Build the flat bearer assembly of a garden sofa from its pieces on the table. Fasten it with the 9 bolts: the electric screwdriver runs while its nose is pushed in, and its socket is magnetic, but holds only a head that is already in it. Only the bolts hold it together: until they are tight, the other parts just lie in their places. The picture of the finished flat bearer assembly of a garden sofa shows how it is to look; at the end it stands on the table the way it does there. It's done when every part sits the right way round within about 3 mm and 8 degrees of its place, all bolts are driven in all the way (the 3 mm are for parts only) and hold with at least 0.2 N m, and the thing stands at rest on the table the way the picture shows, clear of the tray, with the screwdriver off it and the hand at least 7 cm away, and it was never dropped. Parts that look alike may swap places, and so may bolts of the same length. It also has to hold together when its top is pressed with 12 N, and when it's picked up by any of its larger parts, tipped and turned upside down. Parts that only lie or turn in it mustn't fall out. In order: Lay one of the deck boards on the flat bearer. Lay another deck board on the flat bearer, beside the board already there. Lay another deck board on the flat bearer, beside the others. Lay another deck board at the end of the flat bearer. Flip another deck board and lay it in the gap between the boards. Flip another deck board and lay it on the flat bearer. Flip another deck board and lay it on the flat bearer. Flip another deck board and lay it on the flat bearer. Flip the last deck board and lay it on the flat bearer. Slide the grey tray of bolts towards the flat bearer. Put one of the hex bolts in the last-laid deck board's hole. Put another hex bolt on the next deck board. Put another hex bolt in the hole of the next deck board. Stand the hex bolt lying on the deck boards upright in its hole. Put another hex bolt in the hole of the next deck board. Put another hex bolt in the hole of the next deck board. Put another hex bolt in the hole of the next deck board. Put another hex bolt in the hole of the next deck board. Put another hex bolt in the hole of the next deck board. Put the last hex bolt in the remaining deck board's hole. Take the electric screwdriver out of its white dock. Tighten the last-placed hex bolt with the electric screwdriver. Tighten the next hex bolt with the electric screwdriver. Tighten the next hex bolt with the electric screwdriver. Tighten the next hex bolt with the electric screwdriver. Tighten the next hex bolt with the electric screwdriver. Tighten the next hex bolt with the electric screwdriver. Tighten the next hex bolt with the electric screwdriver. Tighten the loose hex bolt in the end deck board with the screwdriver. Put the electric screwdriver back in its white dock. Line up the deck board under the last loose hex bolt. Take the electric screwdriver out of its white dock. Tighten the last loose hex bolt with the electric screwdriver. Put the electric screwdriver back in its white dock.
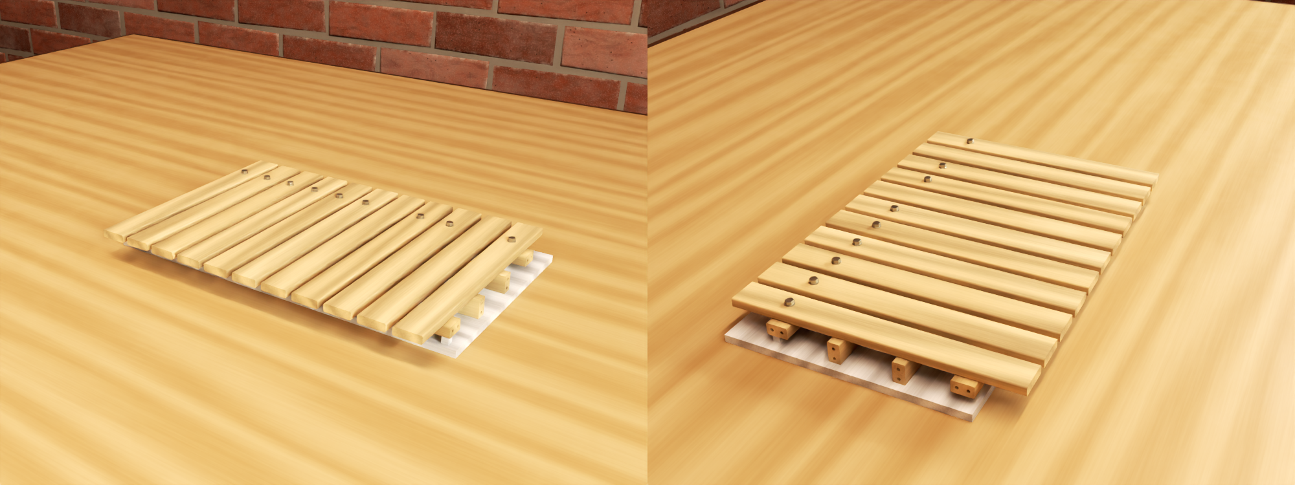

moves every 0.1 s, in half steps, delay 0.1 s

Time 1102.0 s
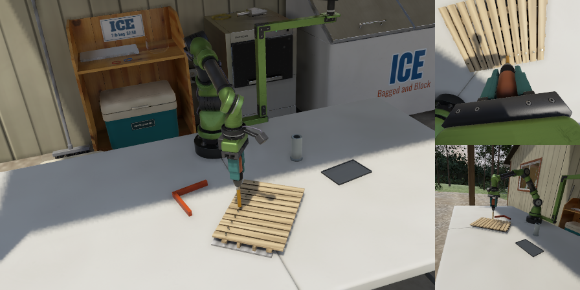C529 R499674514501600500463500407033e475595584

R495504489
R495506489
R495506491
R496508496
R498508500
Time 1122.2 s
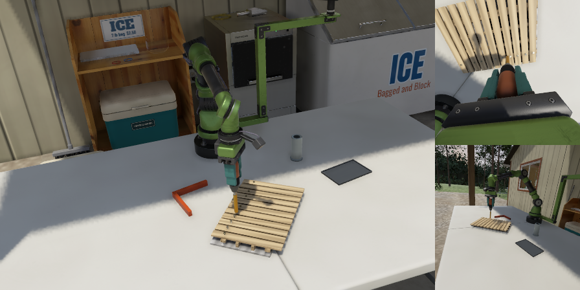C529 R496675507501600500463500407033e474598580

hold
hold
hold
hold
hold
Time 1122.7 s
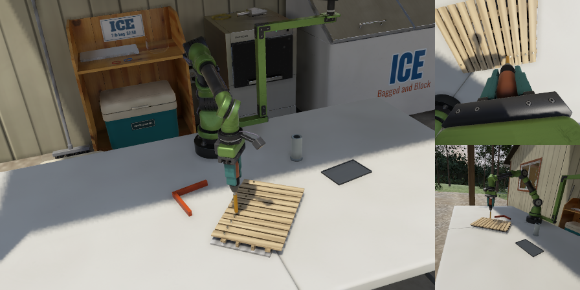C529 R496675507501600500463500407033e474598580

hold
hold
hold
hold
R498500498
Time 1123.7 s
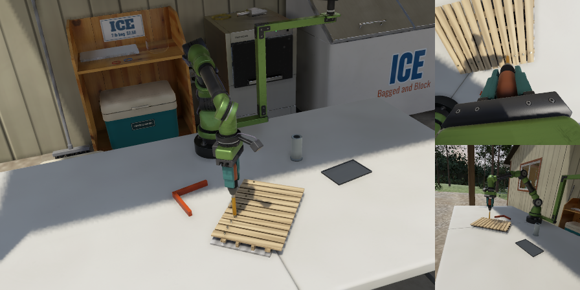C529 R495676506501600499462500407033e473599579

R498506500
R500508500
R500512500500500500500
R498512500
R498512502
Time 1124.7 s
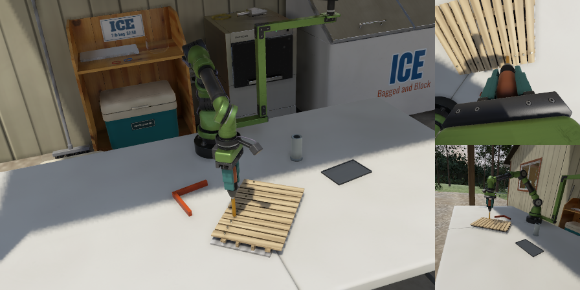C529 R495678506501600500462500408033e473600578

hold
hold
hold
hold
hold
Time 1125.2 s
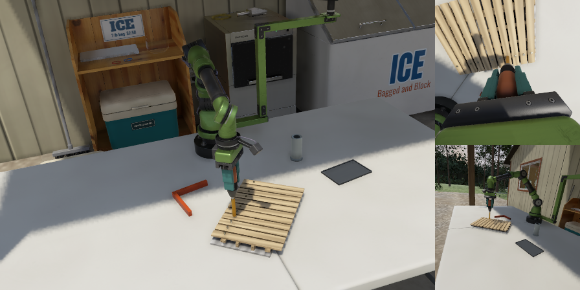C529 R495678506501600500462500408033e473600578

hold
hold
hold
hold
hold
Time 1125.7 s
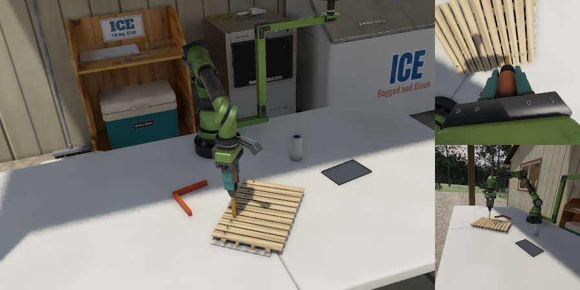C529 R495678506501600500462500408033e473600578

hold
hold
hold
hold
hold
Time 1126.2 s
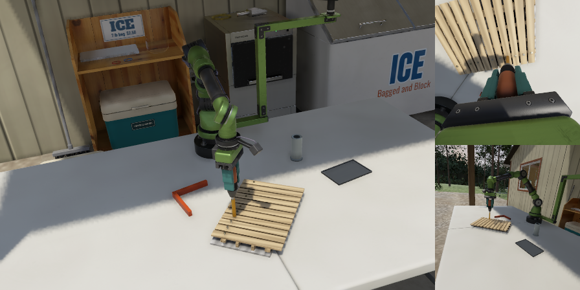C529 R495678506501600500462500408033e473600578

hold
R500506500
hold
R498508498
hold
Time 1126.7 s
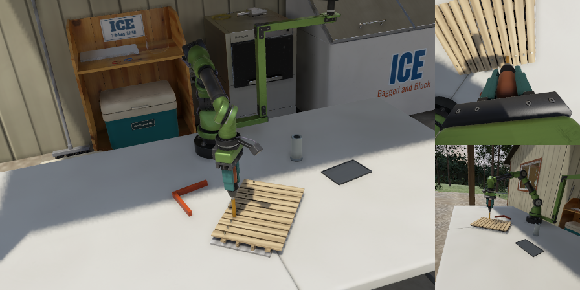C529 R495678506501600500462500408033e473600578

hold
R500506500
R500508500
hold
hold
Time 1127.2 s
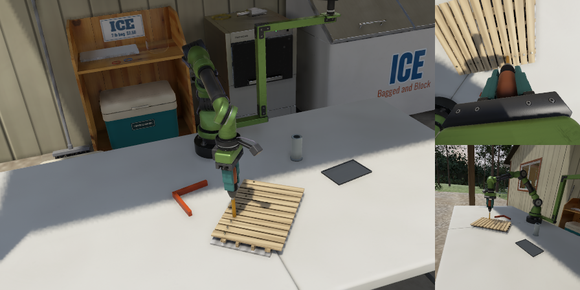C529 R495678506501600500462500408033e473600578

R500508500
hold
R500508500
hold
hold
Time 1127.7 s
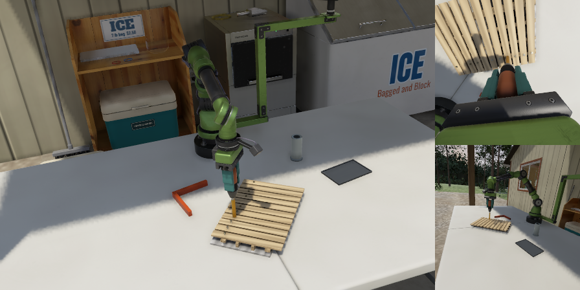C529 R495679506501600500462500408033e473600578

R500508500
R500510500
hold
hold
hold
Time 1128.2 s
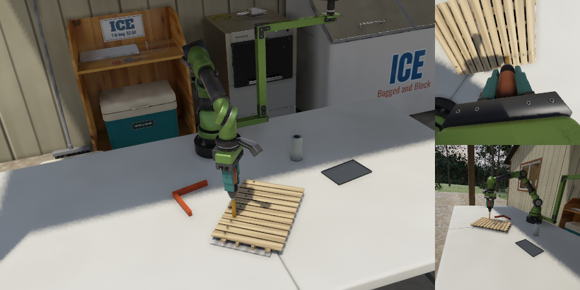C529 R495679506501600500462500408033e473600578

R500510500
hold
hold
R500510500
hold
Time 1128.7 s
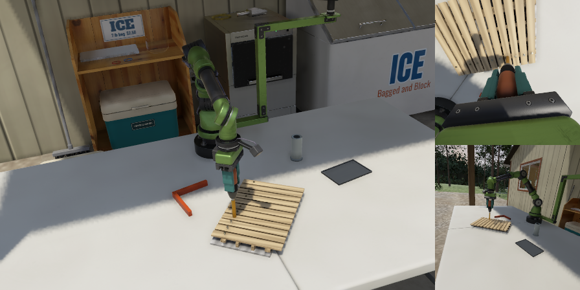C529 R495679506501600500463500407033e473600578

hold
hold
R500510500
hold
hold
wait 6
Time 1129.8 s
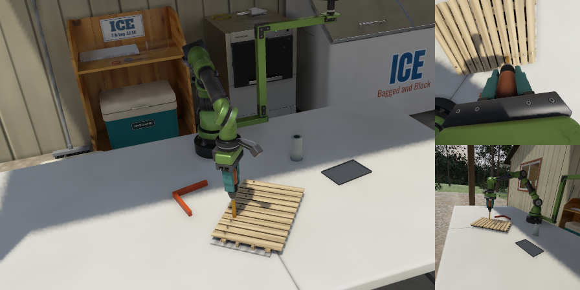C529 R495679506501600500462500408033e473600578

hold
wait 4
R500506500
R500504502
R502500504494500501500
R505498513487500505500
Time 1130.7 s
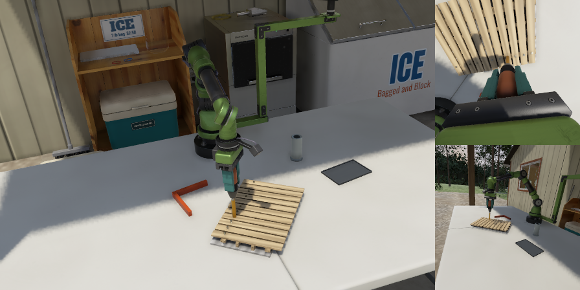C529 R495679506501600498462498408033e473599579

R510500521477500510500
R513504531469500513500
R515506536464500515500
R515508536464500517500
R513508531466498515500
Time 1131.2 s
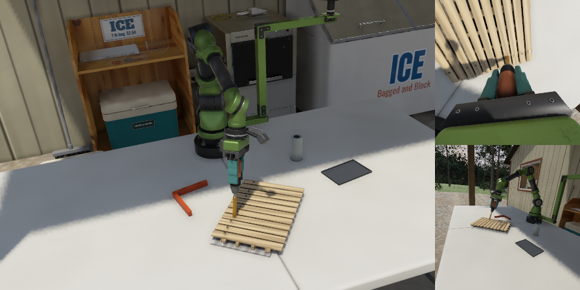C529 R498680515489594469463467413033e479589596

R509506527473498511500
R507496515
R500486498502500500500
R488478475521502492500
R482476458536502485500
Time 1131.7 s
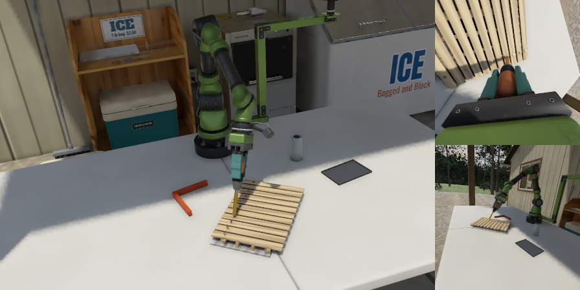C529 R498678516486592464465461415033e481587599

R479478446542500482500
R478486443542498480500e464554402
R481490452534498483500
R485490464523500488500
R494494479513500495500
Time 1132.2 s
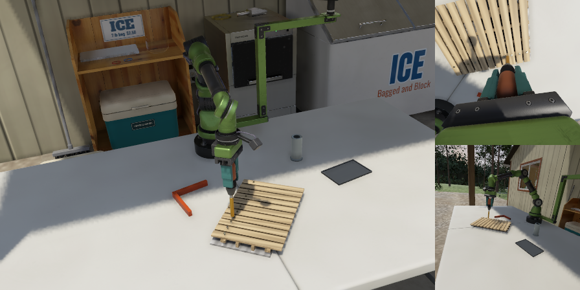C529 R493674503501600498462498408033e474600578

R499498494
hold
hold
hold
hold
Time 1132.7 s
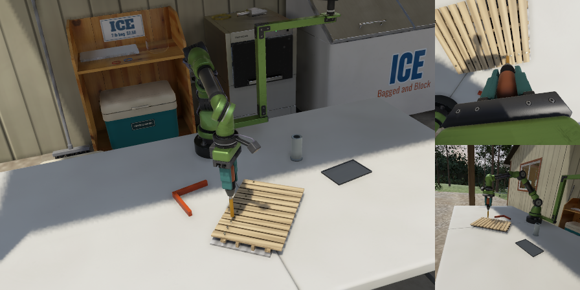C529 R493674502501600500462500408033e474601576

hold
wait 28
R498500496
R495502489
R493506487
R495506489
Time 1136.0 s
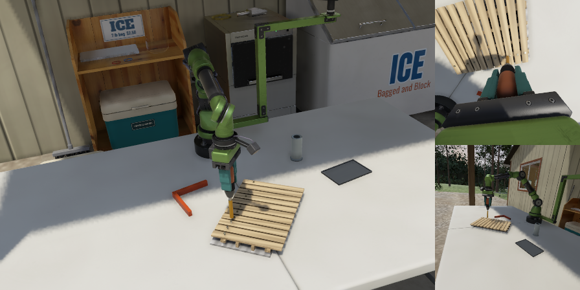C529 R492675500501600500462500408033e474602575

R499506494
R500506496
R500508498
R500508500
R500510500
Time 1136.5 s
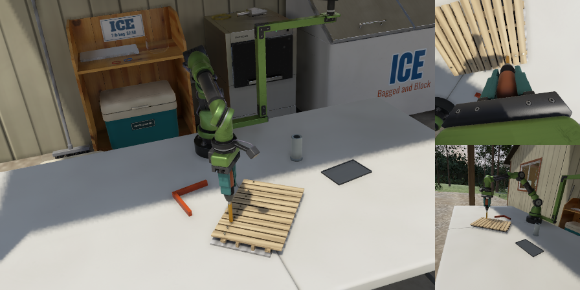C529 R492677499501600499462500408033e474603574

R500510500
R500510500
hold
hold
hold
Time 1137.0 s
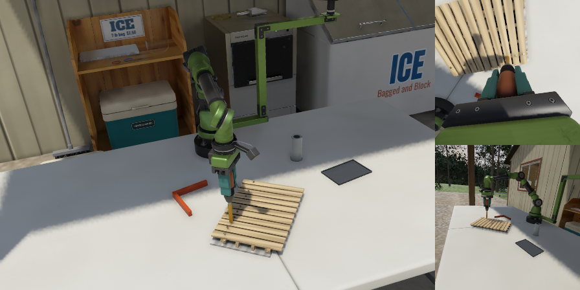C529 R492677499501600500462500408033e474604573

hold
hold
hold
hold
hold
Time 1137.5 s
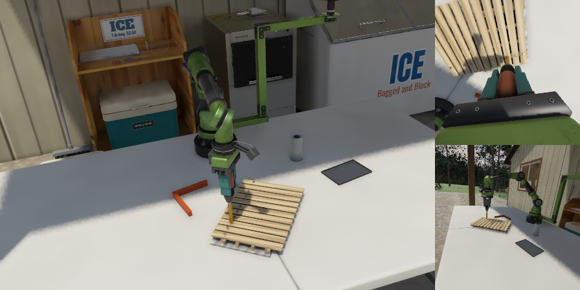C529 R492678499501600500462500408033e474604573

hold
hold
hold
hold
hold
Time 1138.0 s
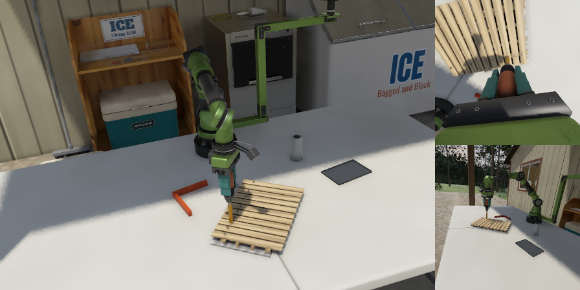C529 R492678499501600500462500408033e474604573

hold
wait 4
R500508502
hold
R500508500
hold
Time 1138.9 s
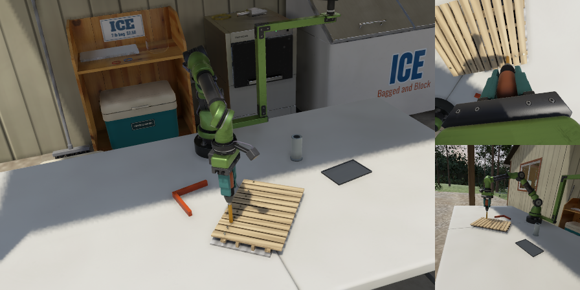C529 R492678499501600499462500408033e473603573

R500510500
hold
hold
hold
hold
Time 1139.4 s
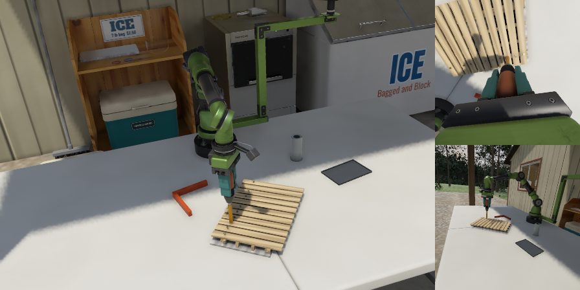C529 R492678499501600500462500408033e474604573

R500510500
hold
hold
hold
R500510500
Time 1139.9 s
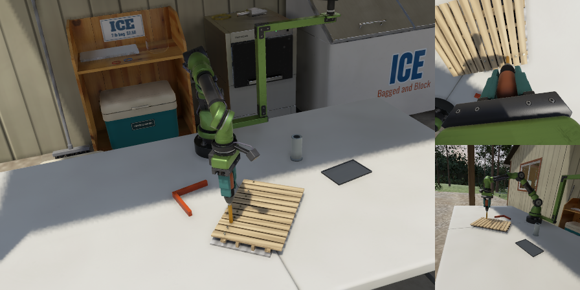C529 R492678499501600500462500408033e474604573

hold
hold
R500510500
hold
hold
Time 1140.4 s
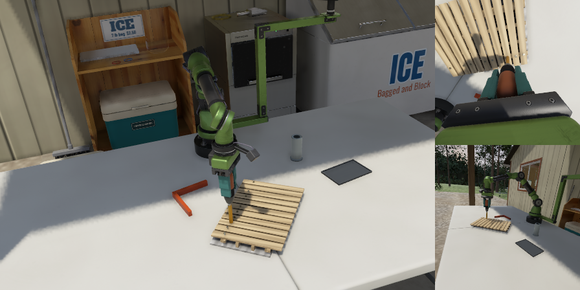C529 R492679499501600500462500408033e474604573

hold
R500510502
hold
R500510500
hold
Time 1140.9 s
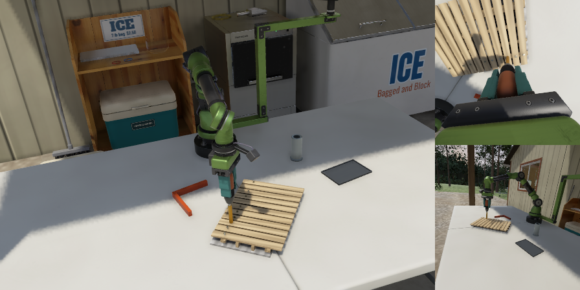C529 R492679499501600499462500408033e473604573

R500510500
hold
R500512500
hold
hold
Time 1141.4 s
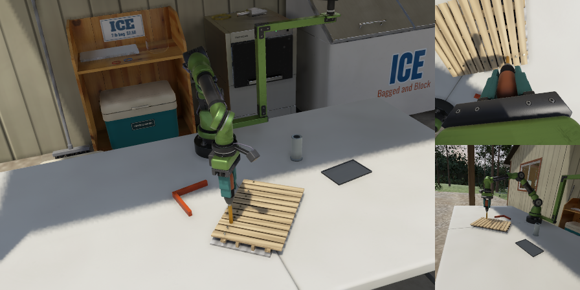C529 R492679499501600500462500408033e473604573

R498510502
R498512502
hold
R500512500
hold
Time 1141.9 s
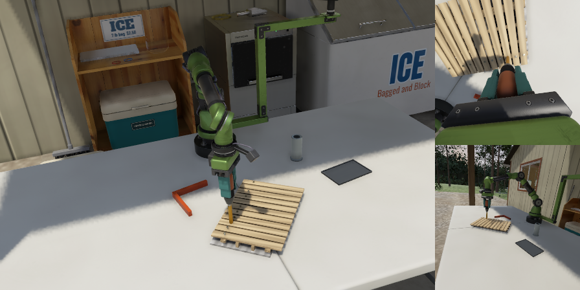C529 R492679499502600499462500408033e473604573

hold
hold
hold
hold
hold
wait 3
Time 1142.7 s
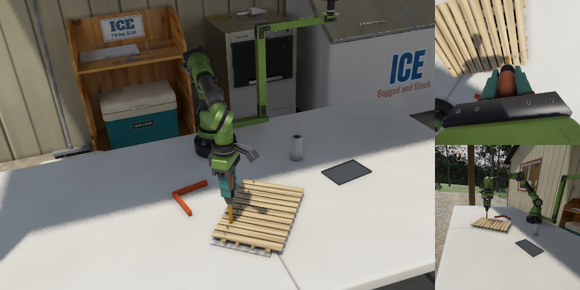C529 R492679499501600500462500408033e473604573

hold
hold
hold
hold
hold
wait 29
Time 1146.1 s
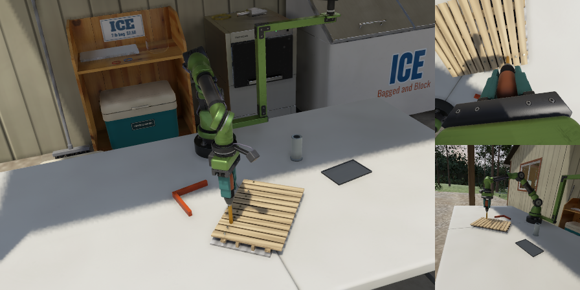C529 R492679499501600500462500408033e473604573

hold
hold
hold
hold
hold
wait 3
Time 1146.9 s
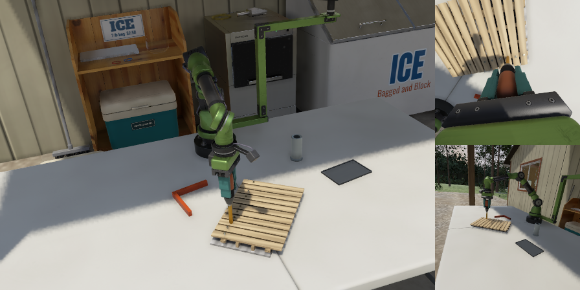C529 R492679499501600500462500408033e473604573

hold
hold
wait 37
R500508500
R500504502498500500500
R502500504496500502500
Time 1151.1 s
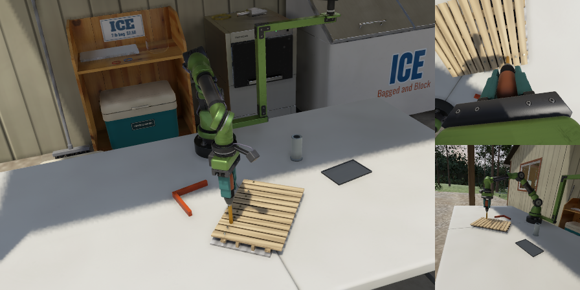C529 R492679499501600500462500408033e473604573

R505500511489500505500
R510502523477500510500
R513504531469500513500
R515508534464500515500
R515512534464500517500
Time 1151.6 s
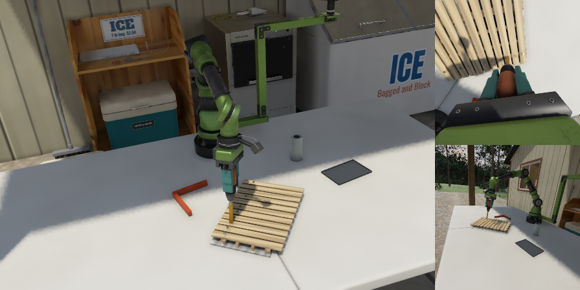C529 R494679504495598483462482409033e476595583

R513510531466498515500
R509506527473498511500
R505498513485500505500
R496488496502500498500
R486480475521502492500
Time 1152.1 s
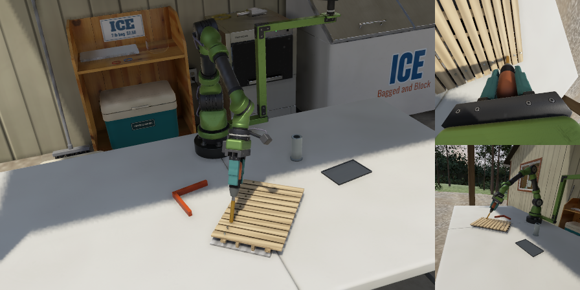C529 R497680511485589458466455417033e481588597

R480476458535500487500e464532436
R475478447544500482500
R475484445542500480500
R482490454534498483500
R487492469523500490500
